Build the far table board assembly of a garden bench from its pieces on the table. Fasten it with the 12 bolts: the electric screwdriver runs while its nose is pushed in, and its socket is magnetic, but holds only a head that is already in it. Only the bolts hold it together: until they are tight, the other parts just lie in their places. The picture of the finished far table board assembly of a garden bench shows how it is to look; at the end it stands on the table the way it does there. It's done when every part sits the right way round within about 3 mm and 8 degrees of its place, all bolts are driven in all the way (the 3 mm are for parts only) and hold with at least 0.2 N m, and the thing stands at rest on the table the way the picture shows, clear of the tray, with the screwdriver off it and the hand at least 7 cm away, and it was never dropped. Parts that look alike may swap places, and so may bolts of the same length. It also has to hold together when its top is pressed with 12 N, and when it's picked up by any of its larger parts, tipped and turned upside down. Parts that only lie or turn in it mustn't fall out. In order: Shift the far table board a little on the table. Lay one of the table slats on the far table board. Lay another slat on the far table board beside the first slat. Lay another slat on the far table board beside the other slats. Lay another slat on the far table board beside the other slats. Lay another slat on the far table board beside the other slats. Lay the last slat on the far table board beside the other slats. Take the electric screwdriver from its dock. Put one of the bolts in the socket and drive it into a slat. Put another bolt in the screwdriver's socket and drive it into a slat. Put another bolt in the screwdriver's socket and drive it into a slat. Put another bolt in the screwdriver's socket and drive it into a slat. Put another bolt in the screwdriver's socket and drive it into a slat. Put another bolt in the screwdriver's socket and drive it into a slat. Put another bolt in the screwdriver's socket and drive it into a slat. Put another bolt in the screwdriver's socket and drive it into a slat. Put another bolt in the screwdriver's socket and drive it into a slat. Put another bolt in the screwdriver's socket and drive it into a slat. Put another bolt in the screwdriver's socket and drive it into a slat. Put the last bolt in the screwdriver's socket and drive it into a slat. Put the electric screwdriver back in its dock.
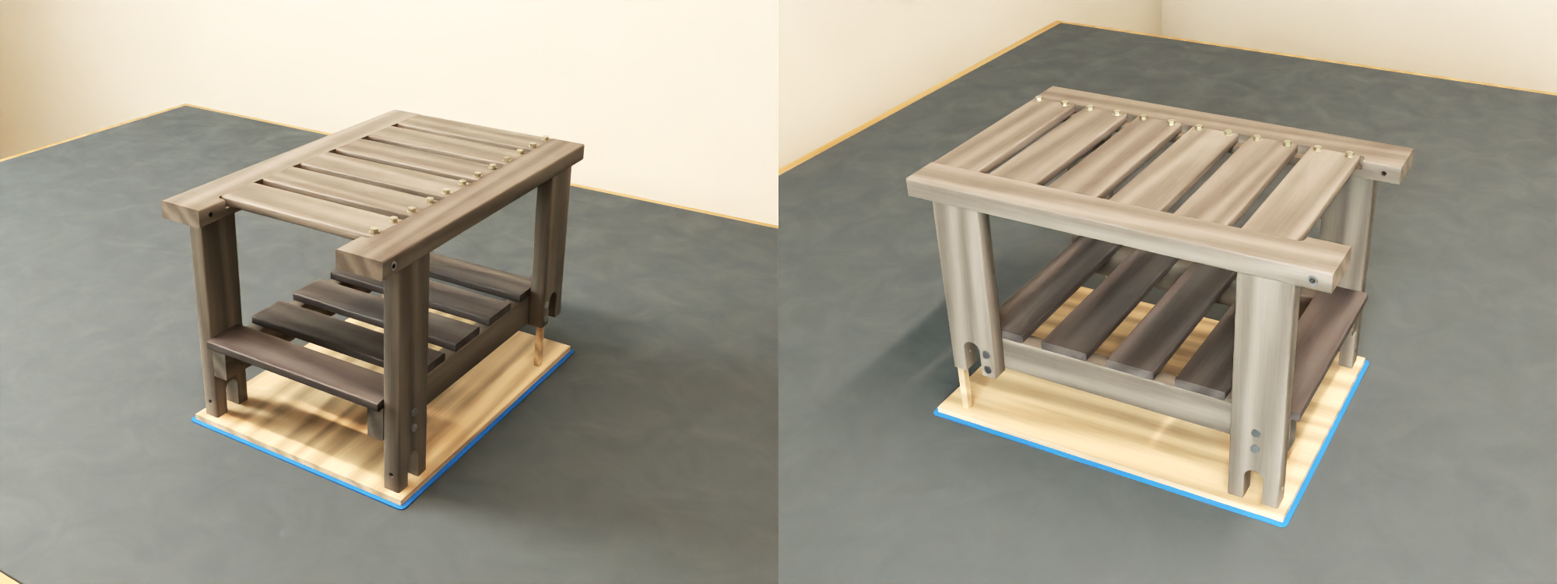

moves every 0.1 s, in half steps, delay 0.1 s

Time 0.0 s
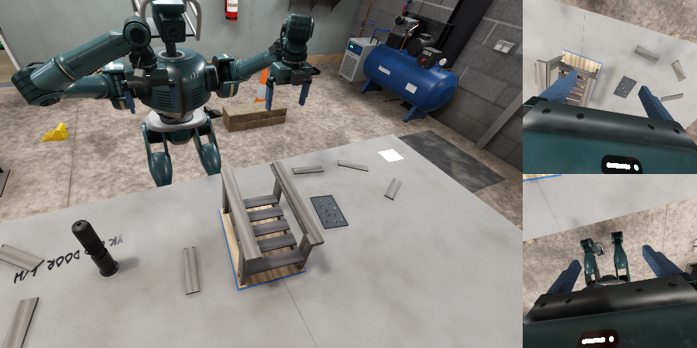C543 R428605429502600501409502459110e363585410 L530592428501600500591499542110e534572497

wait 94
E499507
E495529
E491559
E487582
E487586
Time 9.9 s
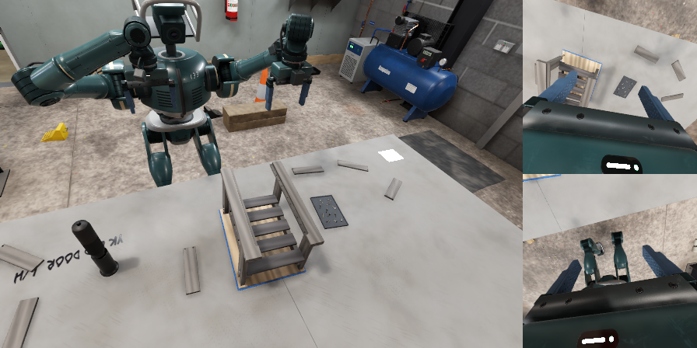C543 R428605429502600501409502459110e363585410 L530592428501600500591499542110e534572497

E489567
hold
hold
hold
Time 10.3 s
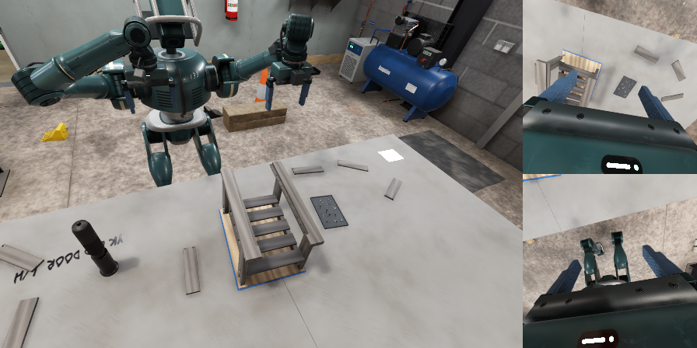C543 R428605429502600501409502459110e363585410 L530592428501600500591499542110e534572497

hold
hold
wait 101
R500496500 L500496500
R500488500 L500488500e500488500
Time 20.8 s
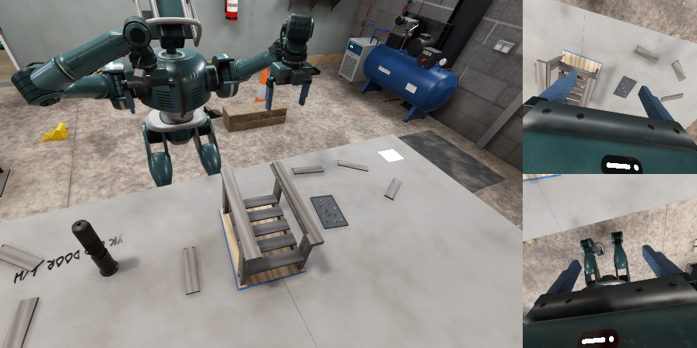C543 R428605429502600501409502459110e363585410 L530592428501600500591499542110e534572497

R500474500e500474500 L500474500e502474501
R500462500e500460500 L500462500e502460501
R500454500e500452500 L500454500e502452501
R500446500e500444500 L500444500e502442501
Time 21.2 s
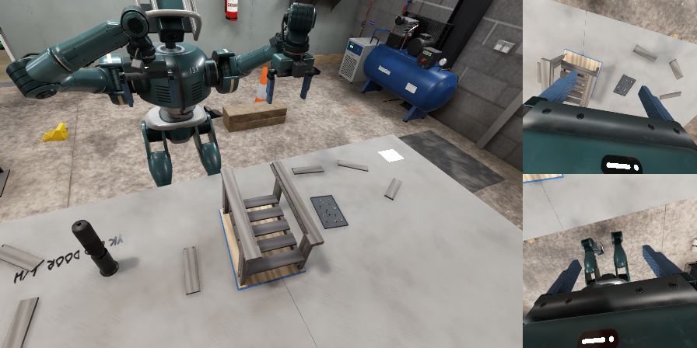C543 R428598429502600501409502459110e363579410 L530585428501600500591499542110e534567497

R500438500e501436498 L500438500e502436501
R500434500e499432497 L500434500e506430501
R500434500e499430493 L500434500e511428500
R500436500e499430488 L498436499e517428501
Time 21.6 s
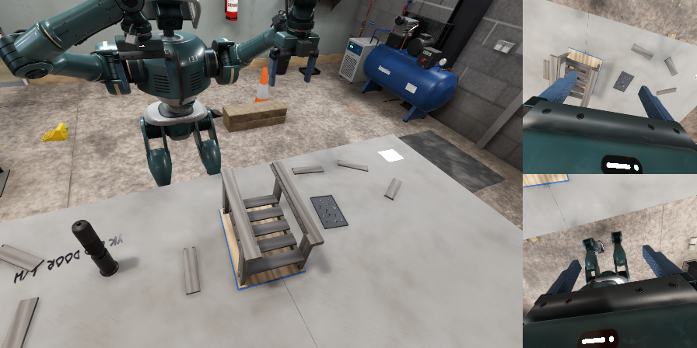C543 R428584429502600501409502459110e363566411 L530571428501600500591499542110e532554497

R500444500e499434487 L501442498e523432502
R500452500e499440482 L501450498e526436501
R500460500e498450479 L499460497e530444502
R500472500e498462479 L499472497e530456502
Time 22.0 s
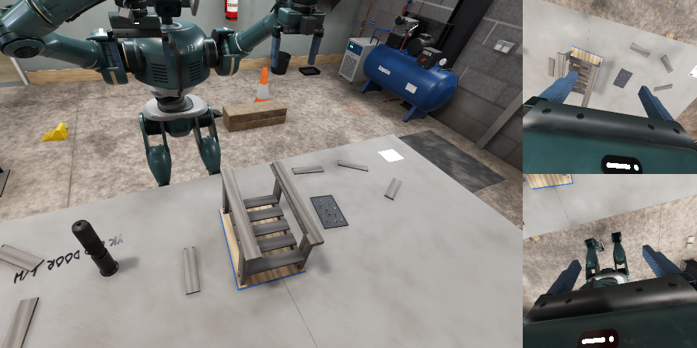C543 R428572429502600501409502459110e363554412 L530559428501600500591499542110e530542497

R500488500e497476481 L501486498e528472502
Le523486502
R500500500
hold
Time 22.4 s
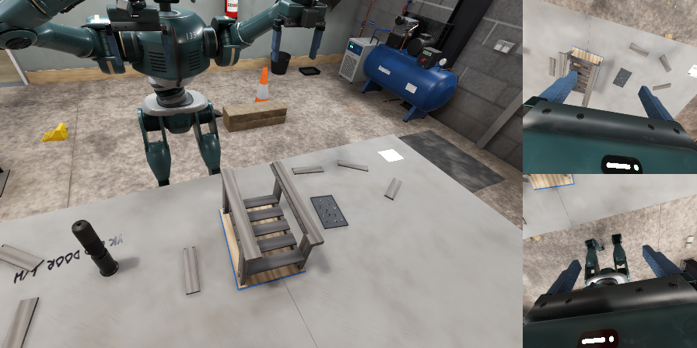C543 R428570429502600501409502459110e363548411 L530556428501600500591499542110e533537497

hold
hold
hold
B502502500
B505506500
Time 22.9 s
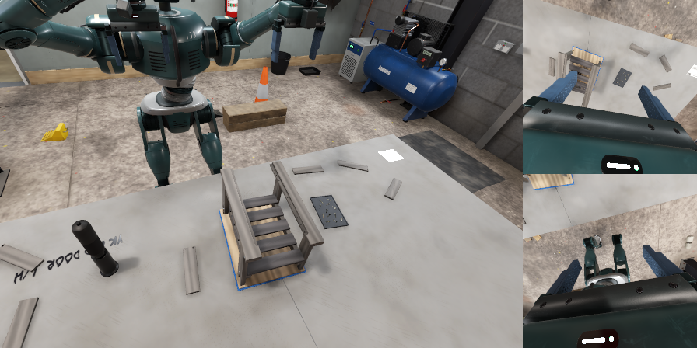C543 R428570429502600501409502459110e363548410 L530556428501600500591499542110e534537497

B509511500
B513517500
B517521500
B520525499
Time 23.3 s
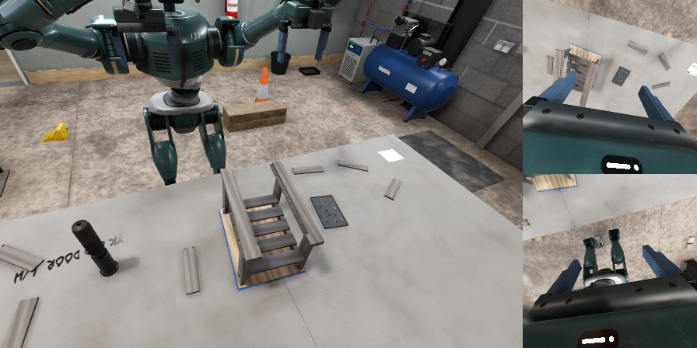C543 R433570427502600501409502459110e368548409 L536556427501600500591499542110e539537495

B523528499
B526532500
B527534500
B528535499
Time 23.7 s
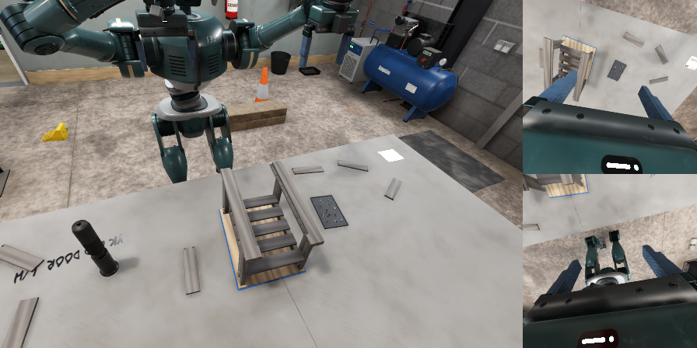C543 R449570423502600501409502459110e384548405 L551556422501600500591499542110e555537491

B529535499
B529536500
B528535500
B528534500
